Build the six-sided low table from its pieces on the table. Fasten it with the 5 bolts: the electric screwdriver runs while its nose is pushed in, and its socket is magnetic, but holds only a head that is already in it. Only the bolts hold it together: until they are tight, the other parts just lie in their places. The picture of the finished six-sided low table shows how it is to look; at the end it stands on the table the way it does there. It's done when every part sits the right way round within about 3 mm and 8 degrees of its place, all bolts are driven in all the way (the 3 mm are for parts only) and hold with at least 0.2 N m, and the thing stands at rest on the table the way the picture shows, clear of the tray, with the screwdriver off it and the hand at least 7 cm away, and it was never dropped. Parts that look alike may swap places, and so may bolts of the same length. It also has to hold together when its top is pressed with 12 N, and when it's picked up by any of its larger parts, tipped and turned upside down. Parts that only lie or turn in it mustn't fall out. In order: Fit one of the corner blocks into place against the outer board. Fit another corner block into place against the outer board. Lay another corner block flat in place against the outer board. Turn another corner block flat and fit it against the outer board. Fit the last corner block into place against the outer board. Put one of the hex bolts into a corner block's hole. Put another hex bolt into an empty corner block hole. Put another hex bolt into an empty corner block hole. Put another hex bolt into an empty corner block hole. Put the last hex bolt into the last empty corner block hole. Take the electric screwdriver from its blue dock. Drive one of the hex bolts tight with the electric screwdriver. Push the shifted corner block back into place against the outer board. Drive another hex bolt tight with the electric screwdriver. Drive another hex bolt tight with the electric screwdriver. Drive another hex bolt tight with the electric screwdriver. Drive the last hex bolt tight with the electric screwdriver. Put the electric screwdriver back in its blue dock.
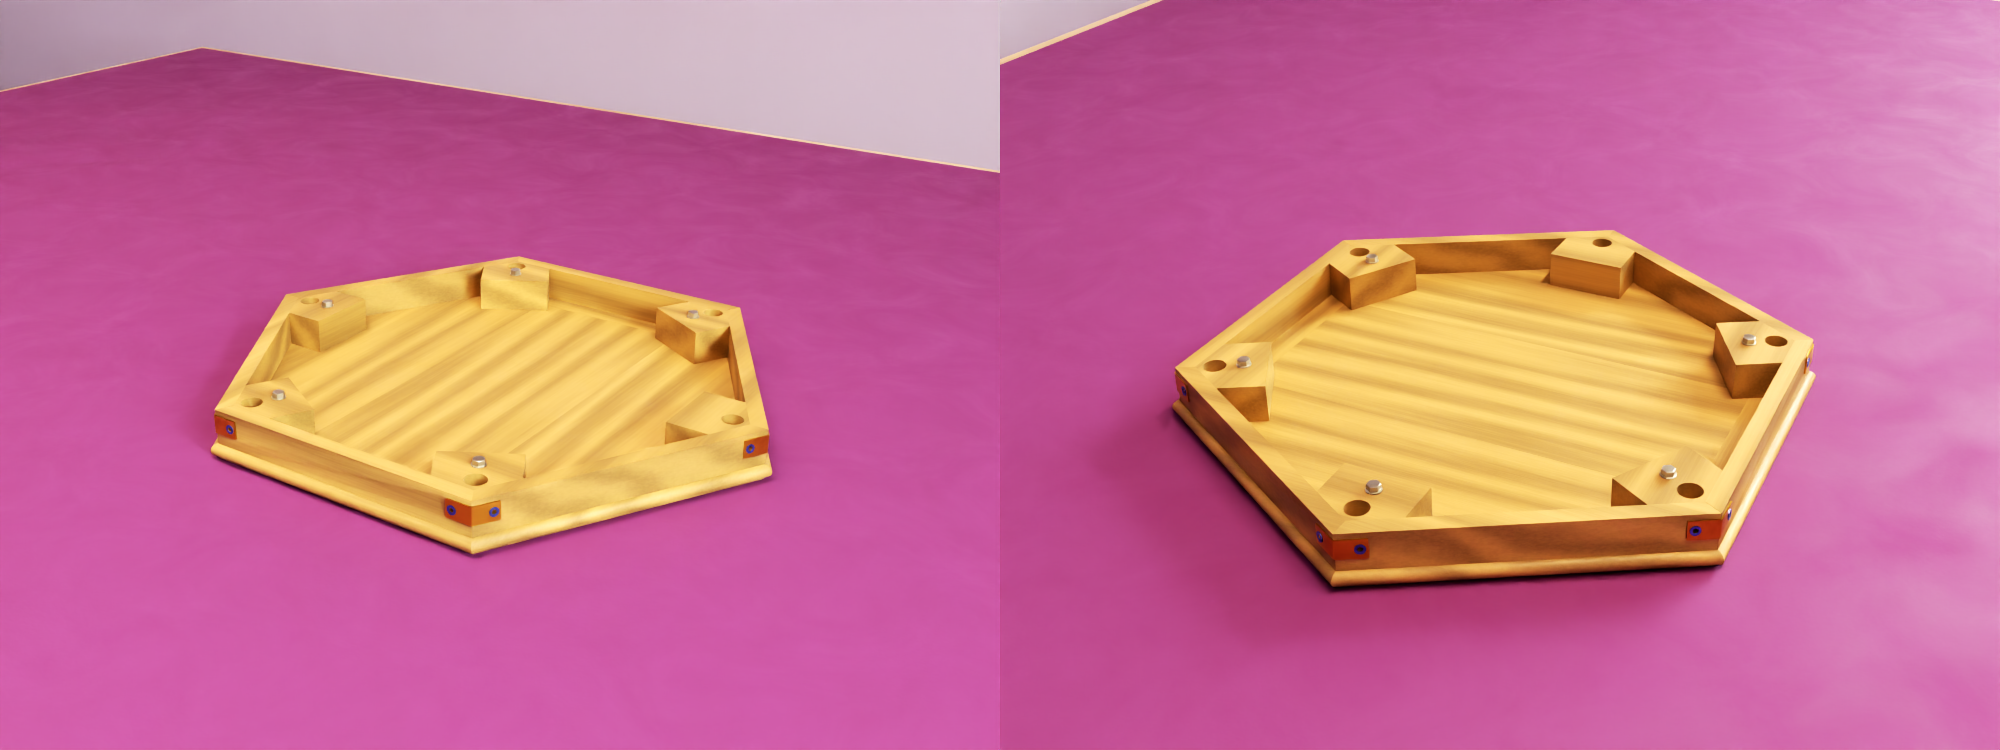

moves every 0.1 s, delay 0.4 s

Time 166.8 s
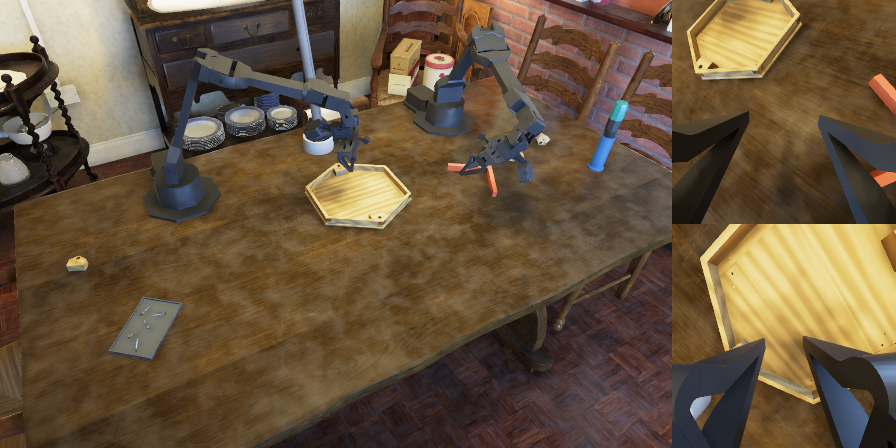C541 R511691529507600505491506401038 L596689524447582521562521575058

R452460453509505491500 L559495544489525485500
R448460457509505490505 L557496548491526485493
R445462460508505488500 L555497551492527485500
R442465462507505487506 L553498553494529486500
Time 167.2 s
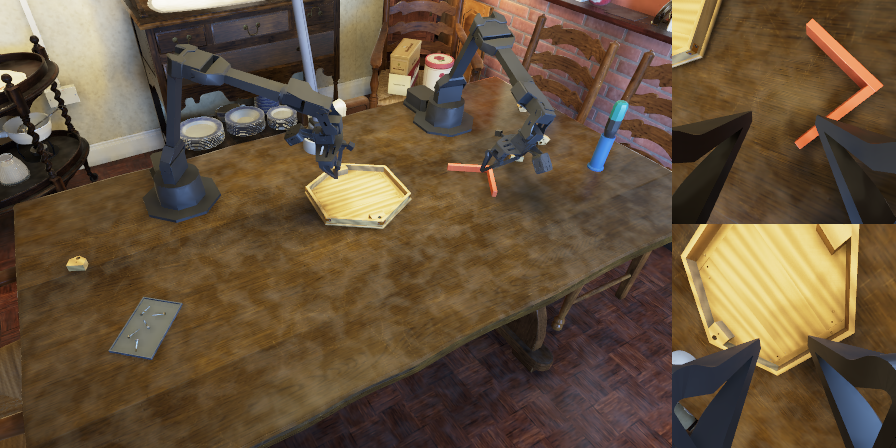C541 R498682510510598516487517402048 L617694537467592520583518553058

R438469467506505485500 L551496554496530487500
R436472473506506484507 L549494555498531488500
R438475481504506484500 L543493551500529489500
R445478487503506485500 L535494545501526491500
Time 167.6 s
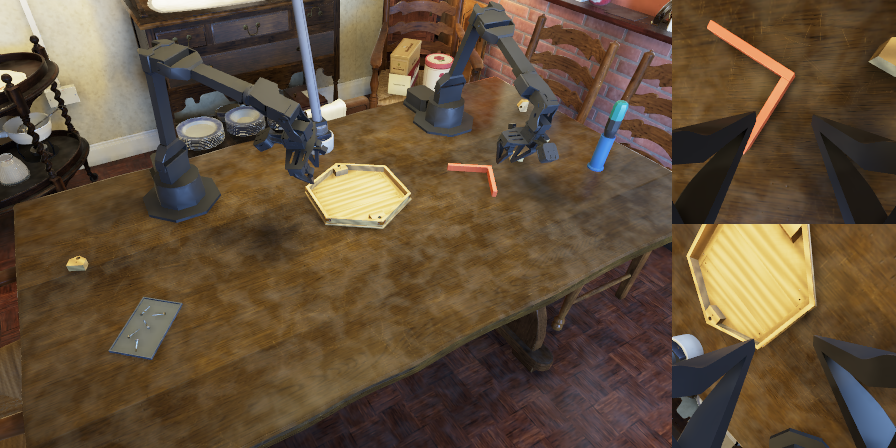C541 R482674498520595524486527405059 L633698553486596523597508524051

R457482493501505487500 L523502534501518494500
R470486497500504490500 L513509522501511497500
R482489500 L507508512
L504503505
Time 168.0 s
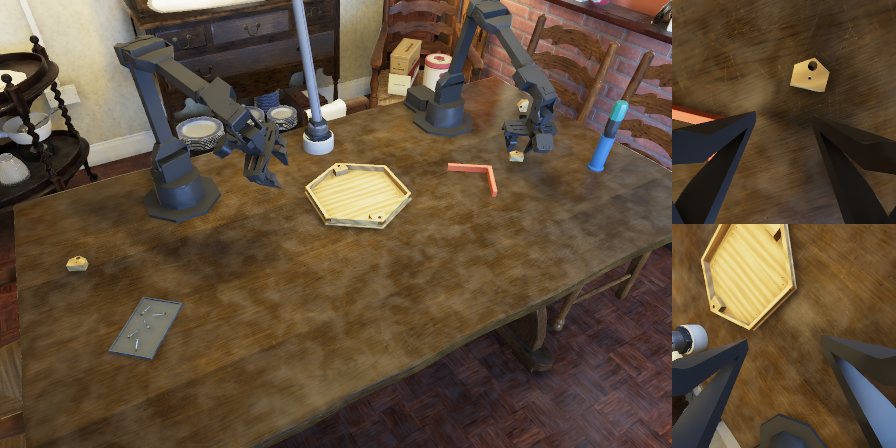C541 R464669491535590528486534407066 L645699568502596528600500493051

hold
R498493502499500497500
hold
hold
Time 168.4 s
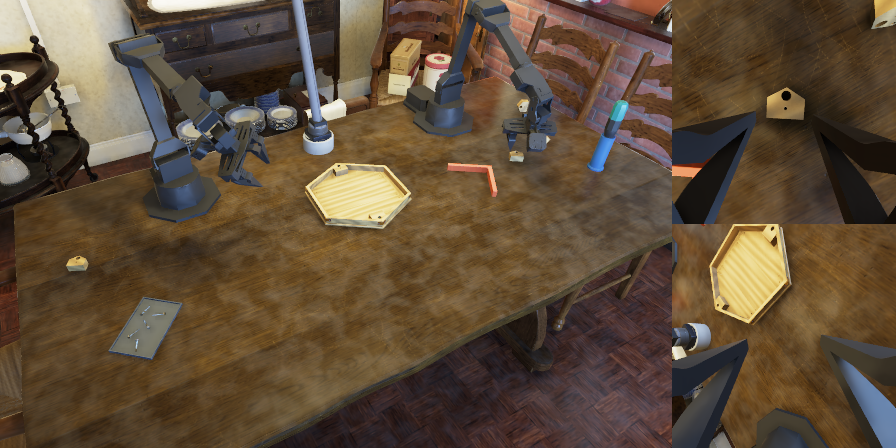C541 R458668490540588527485536408066 L647702573505595529599499486051

hold
hold
hold
hold
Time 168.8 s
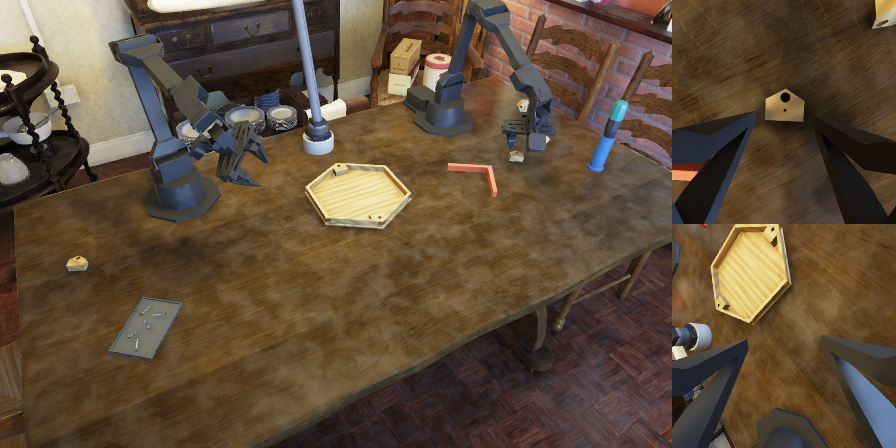C541 R458668491541587527485536408066 L647703573505595529599499486051

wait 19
L502498500
L501502501499500498500
L501507501
L501512501
L501515501499500499500
L500516501
L501514502
hold
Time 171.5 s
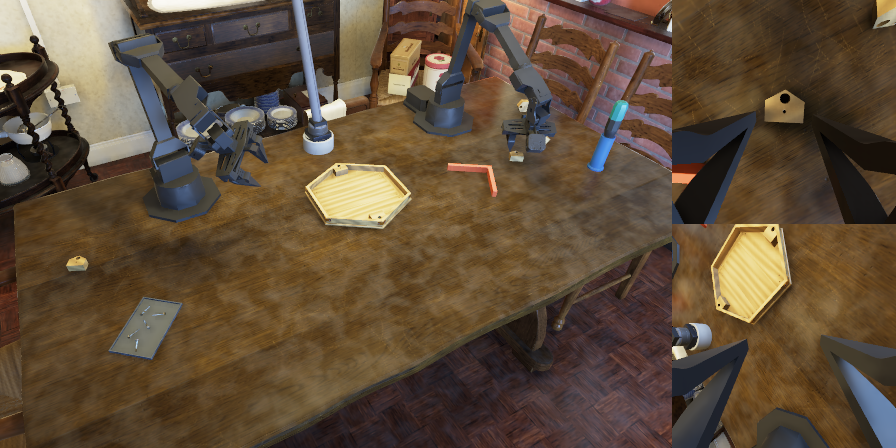C541 R458668491541587527485536408066 L648704573506596529599498486051

L501505501
hold
hold
L501500501499499499480
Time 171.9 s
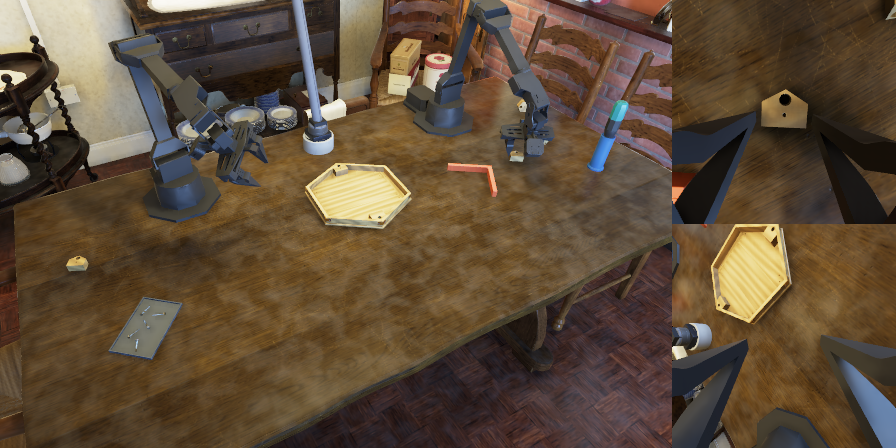C541 R458668491541587527485536408066 L648708573506596528599498486051

hold
hold
hold
hold
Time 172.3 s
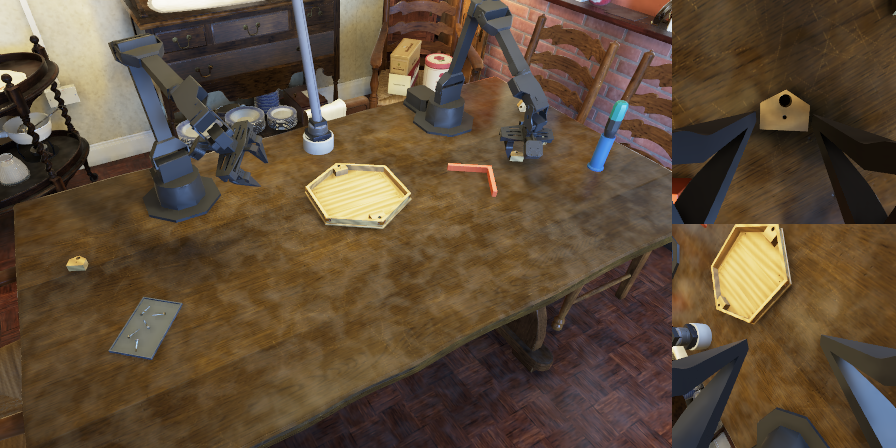C541 R458668491540587527485536408066 L648709573506596528599497486046

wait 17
L501496499
L501485497498500499500
R501493501499500498500 L499473492496500498500
L495461484496501498500
L489454472495503497500
L477464461496506498500
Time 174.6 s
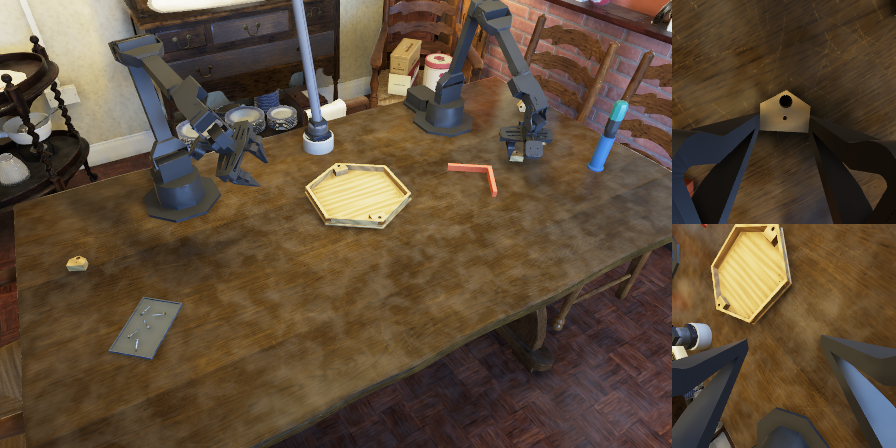C541 R458668491540587528485536408066 L647709573506596528599497487039

L465478452497507499500
L453486447497509499500
L443492446498509499500
L437493450499510500500
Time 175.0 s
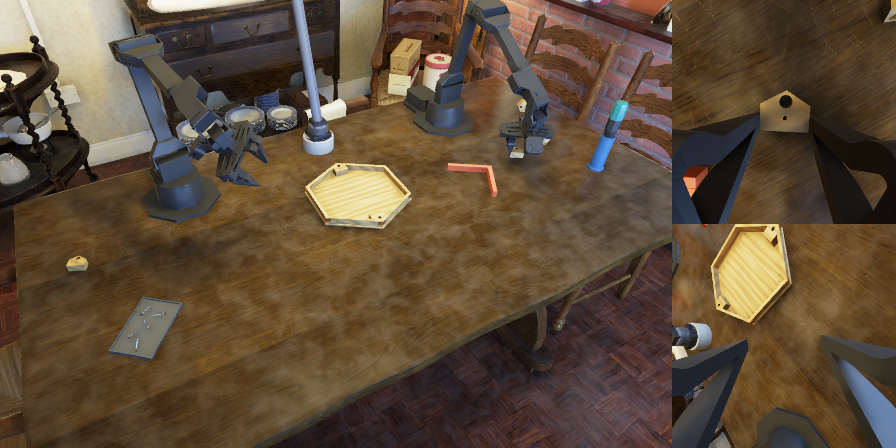C541 R458668491540587528485536408066 L645703570507596529599498485039

L434493454499510500500
L433493459499510500500
L431494463498509500500
L430495466498509500500
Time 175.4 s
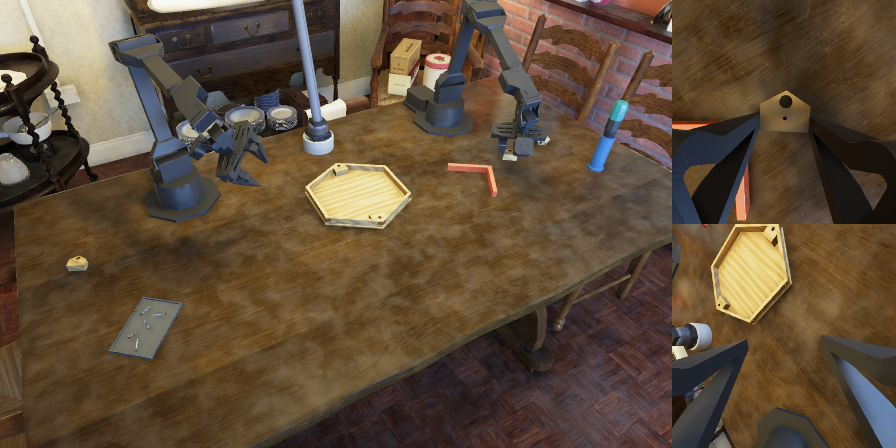C541 R458668491540587528485536408066 L632699556510596526597496478039

L429494470498510500500
L426494477499510500500
L423494483499510500500
L423493490499509501500
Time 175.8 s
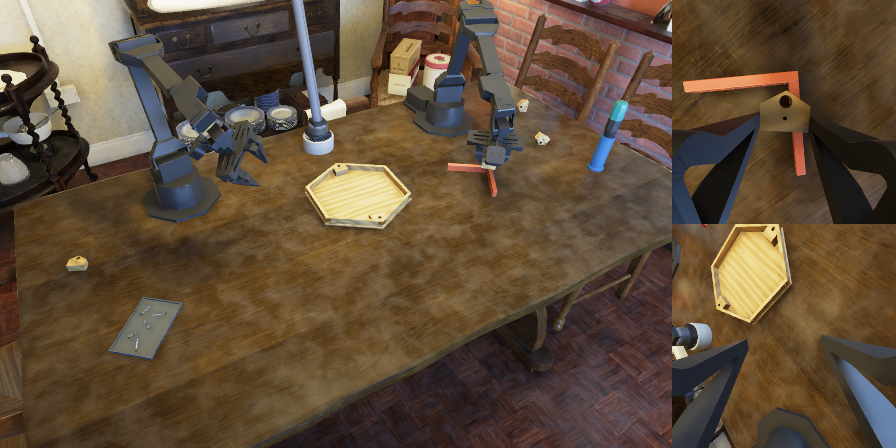C541 R458668491541587528485536408066 L609698543512596524594496467039

L424493495499509501500
L426493498499509501500
L426494501499509501500
L424494504499509501500
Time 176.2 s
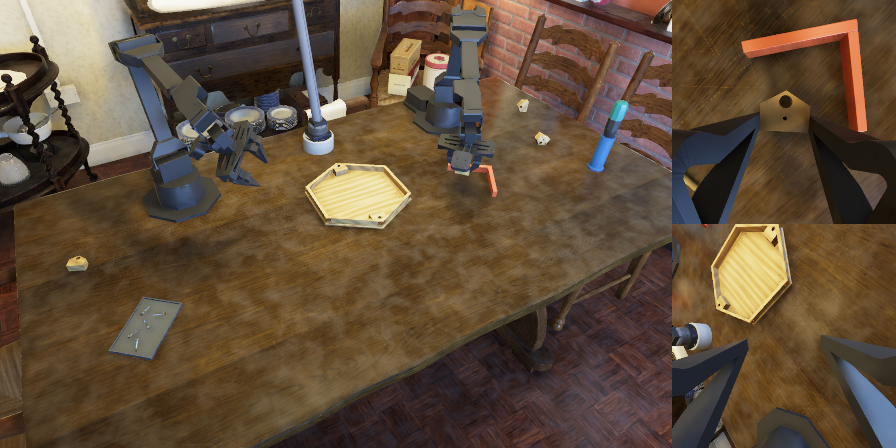C541 R458668491541587528485536408066 L590698538515596523591496459039

L423494508499509501500
L423495514499510501500
L426497518499509501500
L435501519499508501500
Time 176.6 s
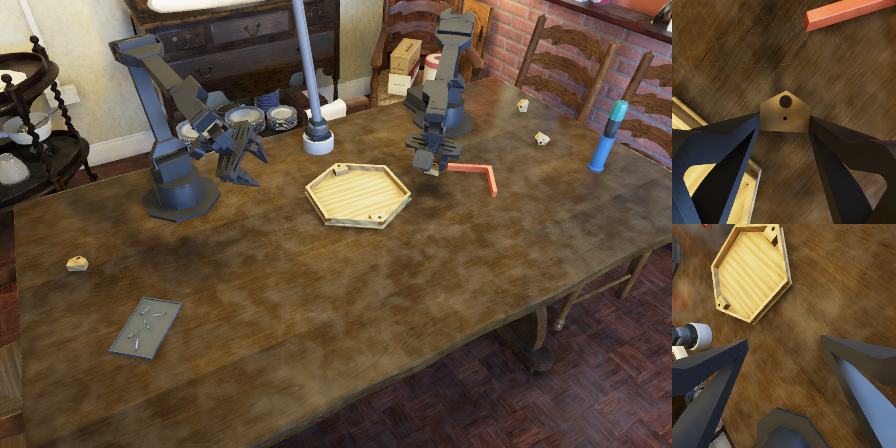C541 R458668491541587528485536408066 L566697538517596522587496450039

L447506518498507501500
L466511515499505501500
L481513511499503501500
L492510506
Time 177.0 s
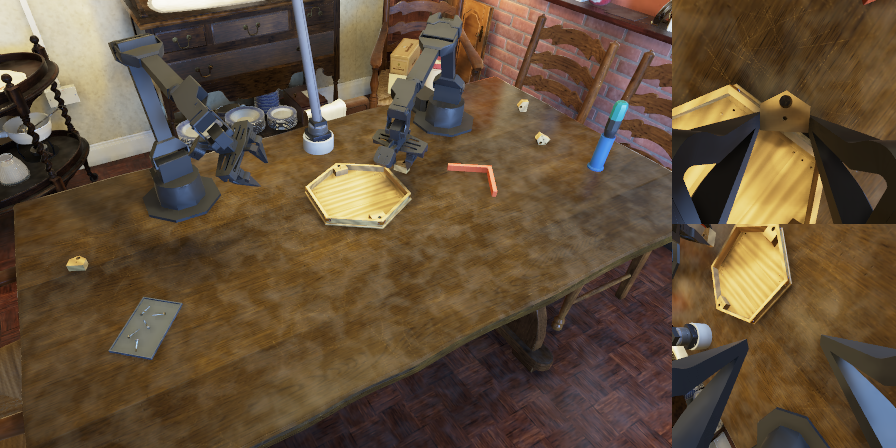C541 R458668491541587528485536408066 L546697542518596520582497443039

L497506503500500500500
hold
L498500501
hold
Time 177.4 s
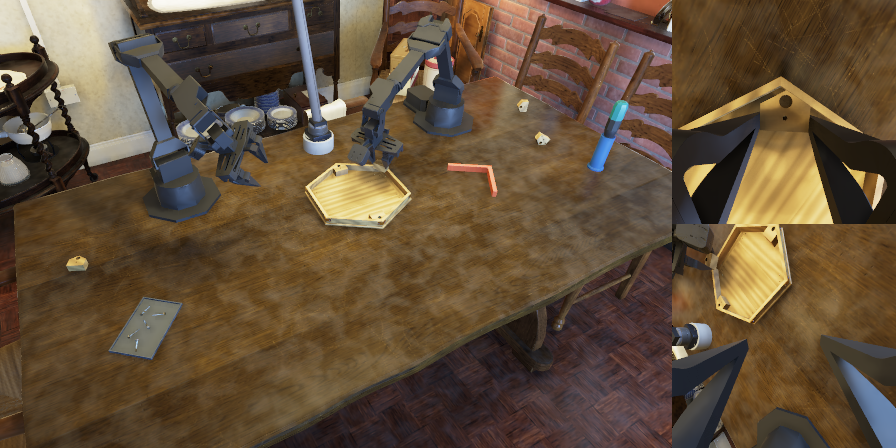C541 R458668491541587528485536408066 L536701547519596519579497439039

hold
hold
hold
hold
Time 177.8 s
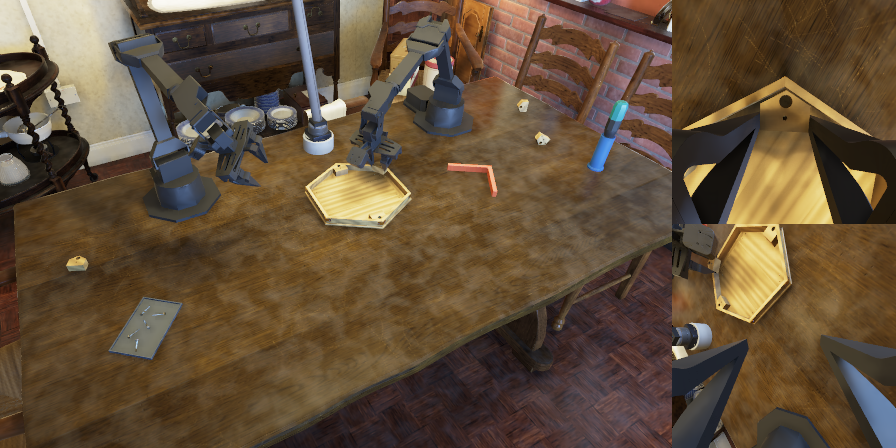C541 R458668491541587528485536408066 L536702548519596520579496439039

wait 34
L498498500
L500504500
L501509501
L501512502499500501500
L500510503
L499503502498500502500
hold
